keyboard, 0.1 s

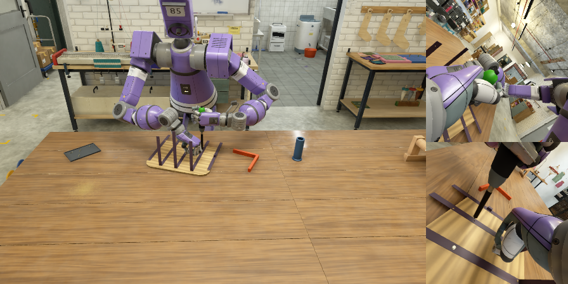R -84 759 1168, 0 100 0, 97 0 -25, 0, tips 18 40 106, 20 50 107, 7 45 64, -10 43 56. L -82 578 1287, -71 -2 71, 70 5 71, 0, tips 35 -64 102, 20 -39 67, 5 -38 67, -10 -35 61. Base. Camera 1547, 1 50 86, 100 -2 0

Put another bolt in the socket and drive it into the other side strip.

-
